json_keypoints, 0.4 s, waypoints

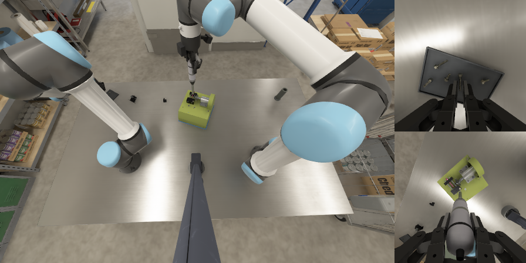R 409 6 394, 0 0 -100, -87 -50 0, 34. L 549 670 43, 0 0 -100, 98 -22 0, 9. Camera -102 -2 840, 39 -1 -92, -3 -100 0
{"right": {"points": [409.7, 5.7, 514.2, 433.0, 19.4, 394.2, 385.9, -7.9, 394.3]}, "left": {"points": [548.1, 670.2, 163.5, 562.6, 667.1, 43.5, 534.6, 673.4, 43.4]}}

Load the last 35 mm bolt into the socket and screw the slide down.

{"right": {"points": [409.7, 5.7, 515.3, 428.8, 17.0, 395.3, 390.2, -5.4, 395.4]}, "left": {"points": [553.4, 668.5, 153.7, 562.7, 666.1, 33.2, 534.2, 672.8, 34.4]}}
